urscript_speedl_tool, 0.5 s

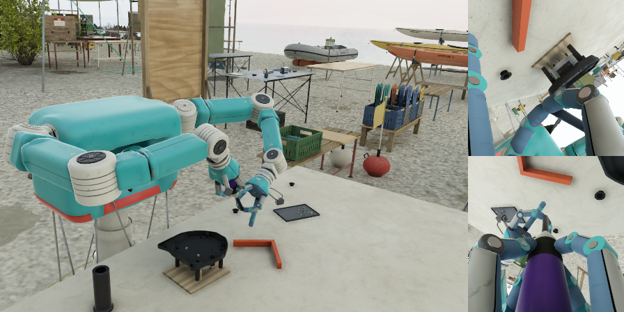R 12 448 1065, 27 79 56, -83 -11 55, 28, tips 0 -22 120, 21 0 119, 0 19 119, -21 0 120. L 53 565 1145, -50 57 -65, 79 0 -61, 0, tips 0 5 111, 86 0 117, 0 -6 111, -86 0 117. Base. Camera 675, 1 32 95, 100 -5 0

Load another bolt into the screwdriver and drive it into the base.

speedl(in_tool([-0.005, -0.012, -0.034, -0.08, 0.00, 0.01]), a=5) # right
rq_move(228) # right
set_thumb([0.000, 0.000, 0.000]) # right
set_index([0.000, 0.000, 0.000]) # right
set_middle([0.000, 0.000, 0.000]) # right
set_ring([0.000, 0.000, 0.000]) # right
speedl(in_tool([0.000, 0.000, 0.000, 0.00, 0.00, 0.00]), a=5) # left
rq_move(254) # left
set_thumb([0.000, 0.000, 0.000]) # left
set_index([0.000, 0.000, 0.000]) # left
set_middle([0.000, 0.000, 0.000]) # left
set_ring([0.000, 0.000, 0.000]) # left
set_base([0.000, 0.000, 0.000])
